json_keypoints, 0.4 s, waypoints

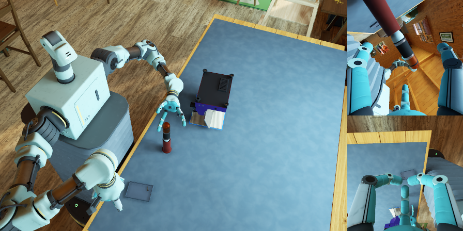R 393 -307 1075, 0 0 -100, -85 52 0, 14, tips 0 -15 132, 13 7 133, -13 7 132. L 373 170 920, 25 -97 1, 97 25 0, 142, tips 0 82 147, 71 -41 146, -71 -41 147. Base. Camera 725 -583 2034, -24 57 -79, 92 40 1
{"right": {"points": [393.2, -307.3, 1194.8, 407.6, -316.0, 1074.8, 379.0, -298.5, 1074.8], "thumb": [0.0, -15.1, 132.5], "index": [12.7, 7.3, 132.6], "middle": [-12.6, 7.3, 132.5]}, "left": {"points": [342.6, 286.1, 918.8, 451.1, 190.1, 919.5, 294.1, 149.6, 919.7], "thumb": [0.0, 81.8, 146.7], "index": [71.2, -40.9, 146.5], "middle": [-71.2, -40.9, 146.6]}, "base": [0.0, 0.0, 0.000]}

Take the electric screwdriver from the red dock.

{"right": {"points": [393.3, -307.7, 1194.7, 407.7, -316.3, 1074.7, 379.0, -298.7, 1074.7], "thumb": [0.0, -14.4, 132.6], "index": [12.8, 7.3, 132.5], "middle": [-12.7, 7.3, 132.4]}, "left": {"points": [380.0, 160.4, 917.0, 488.5, 64.4, 917.7, 331.5, 23.9, 918.0], "thumb": [0.0, 81.7, 146.8], "index": [71.1, -41.0, 146.6], "middle": [-71.0, -41.0, 146.6]}, "base": [-0.1, -0.2, 0.000]}
